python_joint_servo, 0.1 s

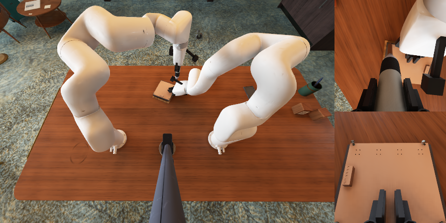R joints 12 12 22 144 129 28 -159, 412 -28 57, 31 70 -64, 92 -40 0, 10. L joints 49 19 -5 92 2 69 117, 469 -64 229, 0 0 -100, -96 26 1, 31. Camera -100 0 786, 42 0 -91, 0 -100 0
right.servo_j([0.207, 0.207, 0.392, 2.507, 2.260, 0.490, -2.773])
right.gripper.move(0.010)
left.servo_j([0.847, 0.336, -0.095, 1.607, 0.032, 1.207, 2.049])
left.gripper.move(0.031)

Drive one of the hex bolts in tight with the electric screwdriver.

right.servo_j([0.210, 0.220, 0.391, 2.503, 2.267, 0.488, -2.781])
left.servo_j([0.845, 0.334, -0.095, 1.592, 0.033, 1.222, 2.047])
left.gripper.move(0.000)
